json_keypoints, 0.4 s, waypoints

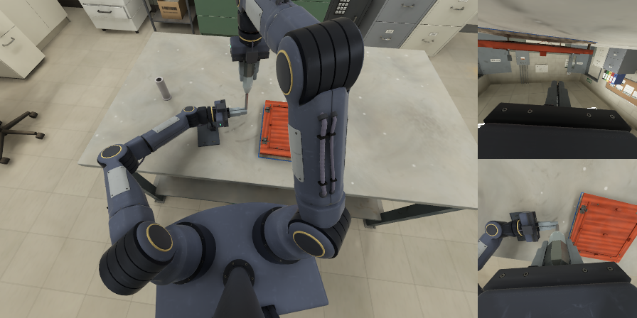R 560 -125 264, 0 1 -100, -1 -100 -1, 34. L 559 -116 92, -1 -100 0, 100 -1 0, 2. Base. Camera 37 -10 687, 45 -7 -89, -16 -99 0
{"right": {"points": [559.5, -126.0, 383.9, 559.9, -98.1, 264.1, 559.2, -152.2, 263.7]}, "left": {"points": [560.8, 4.4, 92.7, 570.2, -115.7, 92.3, 548.3, -115.4, 92.3]}, "base": [0.0, 0.0, 0.000]}

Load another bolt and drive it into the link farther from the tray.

{"right": {"points": [559.5, -125.9, 386.2, 559.7, -114.7, 266.3, 559.4, -135.8, 266.2]}, "left": {"points": [560.9, 4.7, 93.6, 569.5, -115.4, 93.4, 549.1, -115.1, 93.5]}, "base": [0.0, 0.1, 0.000]}
